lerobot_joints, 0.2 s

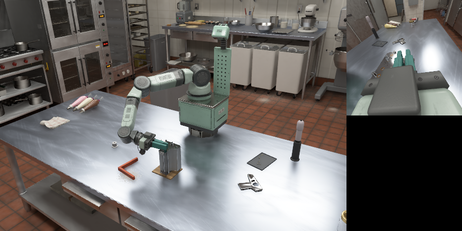R joints 38 89 55 71 16 74 -123, 517 86 174, -24 96 -12, 97 24 3, 10. Camera 1507 891 947, -72 -54 -43, -59 81 -4
{"j1.pos": 37.8, "j2.pos": 88.8, "j3.pos": 55.0, "j4.pos": 70.7, "j5.pos": 16.4, "j6.pos": 74.3, "j7.pos": -123.5, "grip.pos": 11}

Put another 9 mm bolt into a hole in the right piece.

{"j1.pos": 38.9, "j2.pos": 86.1, "j3.pos": 55.5, "j4.pos": 72.4, "j5.pos": 16.4, "j6.pos": 74.6, "j7.pos": -122.6, "grip.pos": 11}
